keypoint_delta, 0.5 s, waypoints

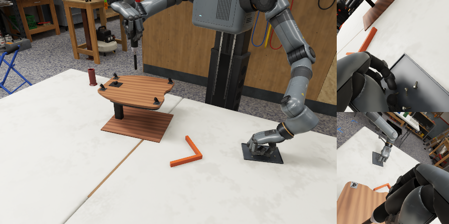R -133 258 970, 5 100 1, 80 -3 -59, 18, tips 10 28 122, 25 64 125, 6 61 124, -14 43 56. L 371 638 698, -4 100 -8, 96 1 -28, 0, tips 17 -35 107, 25 -58 109, 6 -44 75, -13 -40 67. Base. Camera 1406, 1 54 84, 100 -2 0

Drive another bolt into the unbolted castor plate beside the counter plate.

R682490412507499489490500522t508535485i498481493m500484492r500500500 L500500500504500498496500501t500500500i500500500m500500500r500500500 B500500500
